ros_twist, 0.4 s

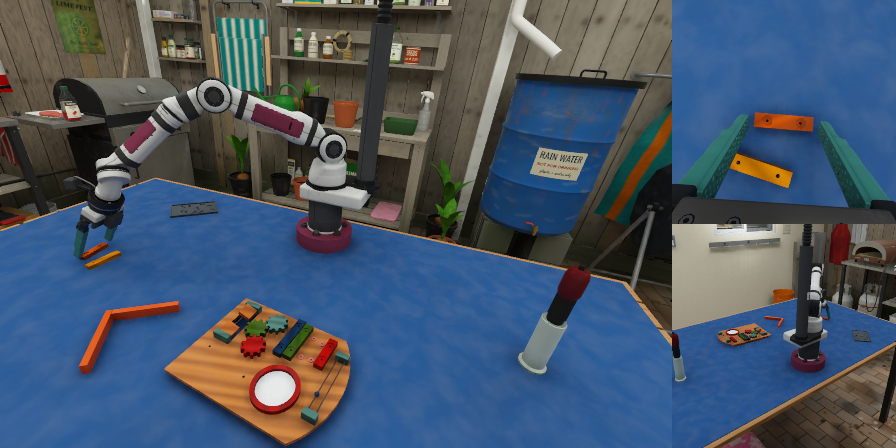R 342 -506 29, 7 -49 -87, -99 -14 0, 78. Camera 786 292 485, -85 -28 -46, -34 94 7

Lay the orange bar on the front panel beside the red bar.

twist: {linear: {x: 0.001, y: -0.008, z: -0.028}, angular: {x: 0.00, y: 0.00, z: 0.00}}
gripper: {position: 0.078}
